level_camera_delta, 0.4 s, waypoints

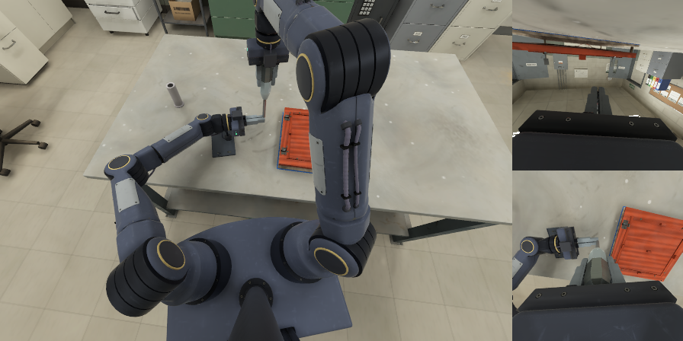R 32 422 535, -1 100 0, 99 1 14, 34. L 22 594 533, 99 0 14, -14 0 99, 2. Base. Camera 687, 0 89 45, 100 0 0

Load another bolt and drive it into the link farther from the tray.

R500500500501500499467 L500499500500500500515 B500500500
